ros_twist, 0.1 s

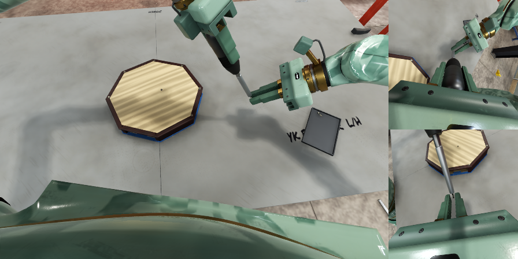R 462 -120 124, 0 74 -67, 100 0 0, 11. L 464 -18 254, 0 -57 -82, -75 -54 38, 36. Base. Camera 172 8 487, 43 6 -90, 14 -99 0

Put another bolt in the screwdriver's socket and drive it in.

right_twist: {linear: {x: 0.002, y: -0.026, z: 0.027}, angular: {x: -0.01, y: -0.04, z: 0.04}}
right_gripper: {position: 0.016}
left_twist: {linear: {x: 0.000, y: 0.000, z: 0.000}, angular: {x: 0.00, y: 0.00, z: 0.00}}
left_gripper: {position: 0.014}
cmd_vel: {linear: {x: 0.000, y: 0.000}, angular: {z: 0.00}}
